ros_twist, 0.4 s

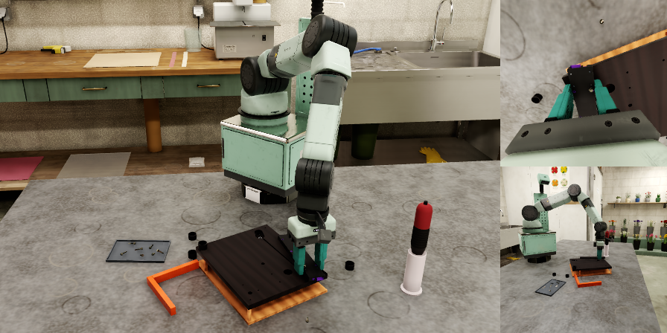R 349 370 65, -1 -1 -100, 86 -51 0, 41. Camera 1141 840 712, -71 -58 -40, -63 78 0

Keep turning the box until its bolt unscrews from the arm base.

twist: {linear: {x: -0.002, y: -0.011, z: 0.002}, angular: {x: 0.00, y: -0.01, z: 0.86}}
gripper: {position: 0.031}
